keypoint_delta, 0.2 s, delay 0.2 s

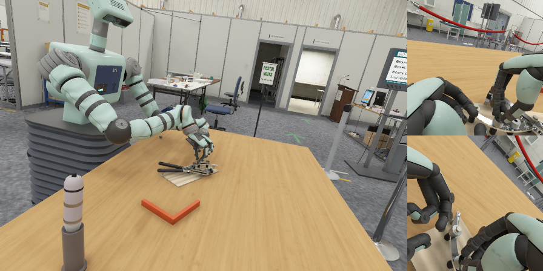R 35 398 924, 0 100 0, 89 0 -45, 3, tips 13 32 104, 20 46 105, 5 48 105. L 43 395 974, -39 50 -77, -89 0 45, 5, tips 15 -27 90, 15 -52 92, 5 -36 62. Base. Camera 449, 4 30 95, 99 -14 0

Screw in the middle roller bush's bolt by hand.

R500501502503499498495499502t500502499i500499500m500498499 L500500500504500498496500502t500500500i500500500m500500500 B500500500
